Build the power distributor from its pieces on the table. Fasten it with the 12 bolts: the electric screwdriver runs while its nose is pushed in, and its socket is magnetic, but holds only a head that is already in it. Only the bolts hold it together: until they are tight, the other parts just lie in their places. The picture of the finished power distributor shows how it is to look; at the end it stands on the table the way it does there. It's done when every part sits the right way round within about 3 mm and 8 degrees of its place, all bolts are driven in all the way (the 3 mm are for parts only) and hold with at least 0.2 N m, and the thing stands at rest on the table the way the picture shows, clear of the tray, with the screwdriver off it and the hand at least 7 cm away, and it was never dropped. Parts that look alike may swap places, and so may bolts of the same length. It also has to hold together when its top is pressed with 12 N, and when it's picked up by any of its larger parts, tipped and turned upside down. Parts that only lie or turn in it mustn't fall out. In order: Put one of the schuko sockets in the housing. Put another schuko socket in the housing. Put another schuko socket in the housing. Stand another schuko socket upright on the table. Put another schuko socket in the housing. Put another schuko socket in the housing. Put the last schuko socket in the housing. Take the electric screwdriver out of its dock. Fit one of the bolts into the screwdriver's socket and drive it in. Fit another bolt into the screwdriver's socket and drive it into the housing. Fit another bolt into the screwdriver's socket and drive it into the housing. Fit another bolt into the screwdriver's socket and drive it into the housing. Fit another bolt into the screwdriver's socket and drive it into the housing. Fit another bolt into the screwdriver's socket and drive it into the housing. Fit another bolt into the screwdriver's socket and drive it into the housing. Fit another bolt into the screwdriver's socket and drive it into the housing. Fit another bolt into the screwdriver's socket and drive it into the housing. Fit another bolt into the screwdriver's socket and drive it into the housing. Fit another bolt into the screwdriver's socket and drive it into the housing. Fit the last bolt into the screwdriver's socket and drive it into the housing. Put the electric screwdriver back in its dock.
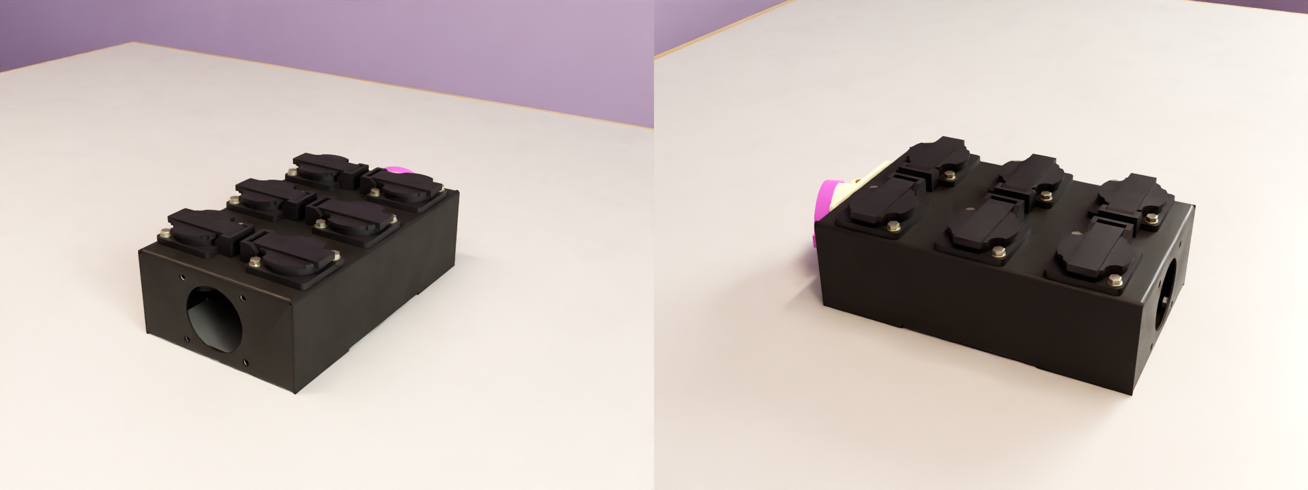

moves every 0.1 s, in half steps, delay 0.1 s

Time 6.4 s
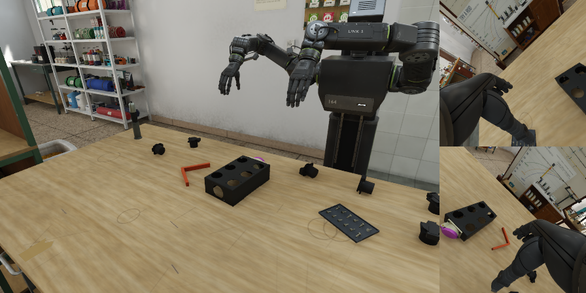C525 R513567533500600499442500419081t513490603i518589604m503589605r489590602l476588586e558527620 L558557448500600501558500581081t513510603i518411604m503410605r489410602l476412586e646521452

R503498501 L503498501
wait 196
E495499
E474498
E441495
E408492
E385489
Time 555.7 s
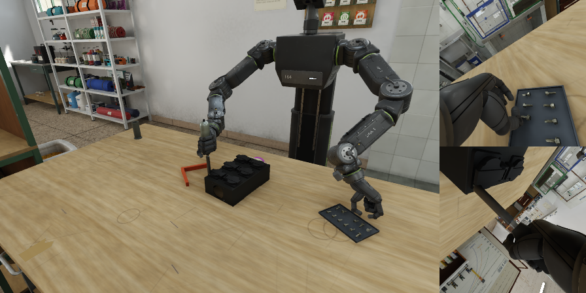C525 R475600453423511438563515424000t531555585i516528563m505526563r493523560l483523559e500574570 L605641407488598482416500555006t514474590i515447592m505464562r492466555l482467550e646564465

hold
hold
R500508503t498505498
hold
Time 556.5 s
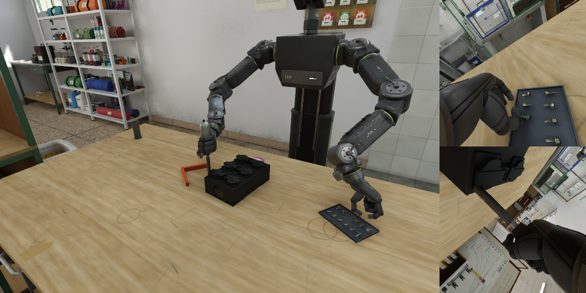C525 R475601453423511437563515424000t531555586i516528563m505526563r493523560l482522559e500574570 L605641407488598482416500555006t514474590i515447592m505464562r492466555l482467550e646564465

hold
R500508503m501512483
hold
hold
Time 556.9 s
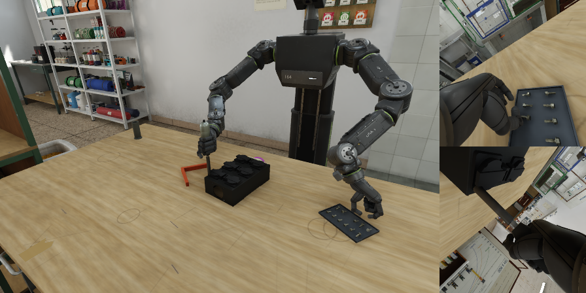C525 R475601453423511438563515424000t531555586i516528563m505526563r493523560l482522559e500574570 L605641407488598482416500555006t514474590i515447592m505464562r492466555l482467550e646564465

Rt498505496
hold
Rm500512484
hold
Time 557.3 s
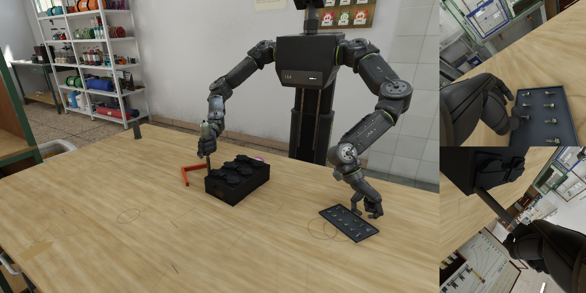C525 R475601453423511437563515424000t531555585i516528563m505526563r493523560l482522559e500574570 L605641407488598482416500555006t514474590i515447592m505464562r492466555l482467550e646564465

Rr499514481
hold
Rt498504498
Rm499512484
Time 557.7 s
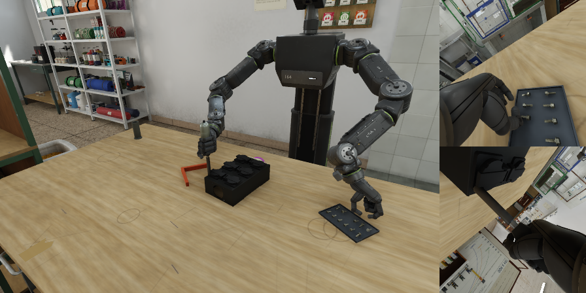C525 R475601453423511437563515424000t531555585i516528563m505526563r493522560l482522559e500574570 L605641407488598482416500555006t514474590i515447592m505464562r492466555l482467550e646564465

hold
hold
R501498504t497504498
R502494506
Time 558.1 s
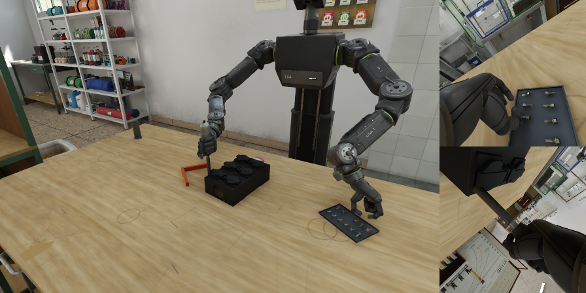C525 R475601453423510437564515424000t531555585i516528563m504526563r493522560l482522559e500574570 L605641407488598482416500555006t514474590i515447592m505464562r492466555l482467550e646564465

R502492506
R502494506r498514482
hold
hold
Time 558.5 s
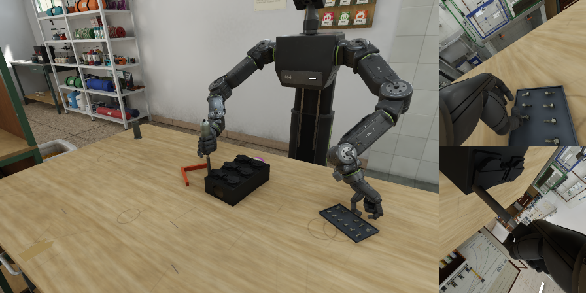C525 R475600453423509437563515424000t531555585i516528563m504526563r493522560l482522559e500574571 L605641407488598482416500555006t514474590i515447592m505464562r492466555l482467550e646564465

R501498504
hold
Rm500512483l500511479
Rt498503498
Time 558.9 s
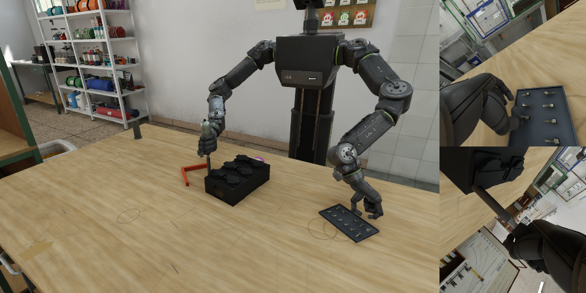C525 R475600453422509438563515424000t531555585i516528563m504526563r493522560l482522559e500575571 L605641407488598482416500555006t514474590i515447592m505464562r492466555l482467550e646564465

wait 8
Rl499511480
hold
hold
hold
hold
hold
hold
Rt498504498
hold
Rm501512484
hold
hold
Rl498510479
hold
Rm500512484
hold
Rm499512483r499514482
hold
Rl499511479
hold
hold
Rl500511479
Rr498514482
hold
hold
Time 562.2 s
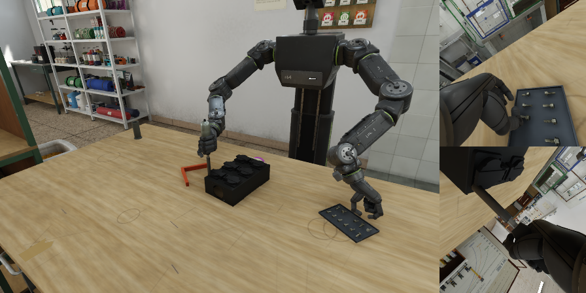C525 R475600453422509438563515424000t531555586i516528563m505526563r493522560l482522559e500575571 L605641407488598482416500555006t514474590i515447592m505464562r492466555l482467550e646564465

hold
hold
hold
hold
hold
hold
hold
Rm500512484l499510479
hold
hold
Rt497505498
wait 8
Ri501509482
hold
hold
hold
hold
Ri502509482
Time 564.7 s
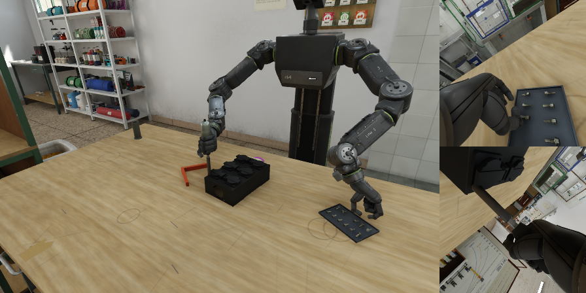C525 R475600453422509438563515424000t530555586i516528563m505526563r493522560l482522559e500575571 L605641407488598482416500555006t514474590i515447592m505464562r492466555l482467550e646564465

hold
Rt498505496
hold
hold
hold
Rt498504498r498514483
hold
hold
hold
hold
Rt498504498
Rr499514482
hold
hold
hold
Rt498503498
hold
hold
hold
hold
hold
Rr498514482
hold
hold
hold
Rl500511478
Rm500512483
hold
Rt498504498
hold
hold
hold
hold
hold
hold
hold
hold
Rl499510479
hold
hold
Ri502509482
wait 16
Rm499512484r499514481
hold
hold
Rl500511479
hold
hold
hold
Rm500512484
Rr498514482
Rt497505498
Rl499510479
hold
hold
hold
Rt497505497
hold
hold
hold
hold
Rt498505496 L498500501
L499504498
Rm500512484 L496506495500498500500
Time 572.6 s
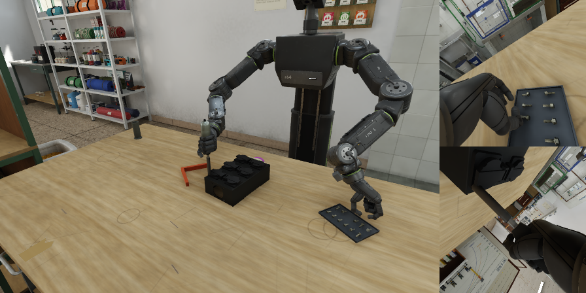C525 R475600453422509438563515424000t531555585i516528563m504526563r493522560l482522559e500575571 L605641406488598482416500555006t514474590i515447592m505464562r492466555l482467550e646564465

L495506494
Rt498504498 L494506495
L494506495
L495508496
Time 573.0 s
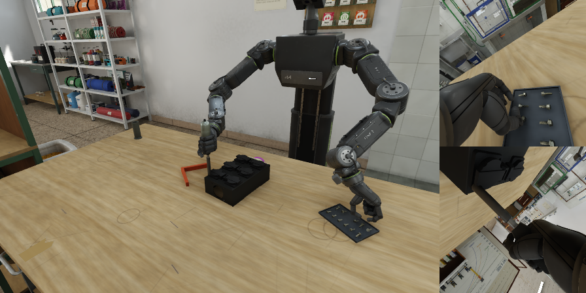C525 R475600453422509438563515424000t531555585i516528563m505526563r493522560l482522559e500575571 L604643405488598482416500554006t514474590i515447592m505464562r492466555l482467550e643566466

L494508495500498500500
L494508495
L494506495
L496508498
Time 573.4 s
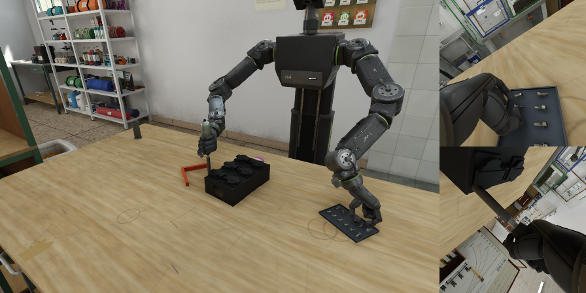C525 R475600453422509438563515424000t531555585i516528563m505526563r493522560l482522559e500575571 L602644404488598483415499553006t514474590i515447592m505464562r492466555l482467550e640567467

Rt497503498 L500510500
L501512502
L500510503
L498508501
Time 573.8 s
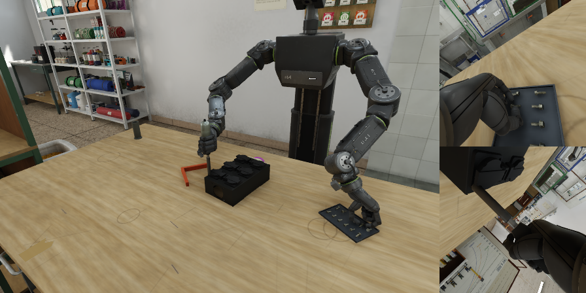C525 R475600453422509438563515424000t530555585i516528563m505526563r493522560l482522559e500575571 L602647403488598483415499553006t514474590i515447592m505464562r492466555l482467550e638568467

L500506503
L500504503
R500498503500500500500 L500498503
hold
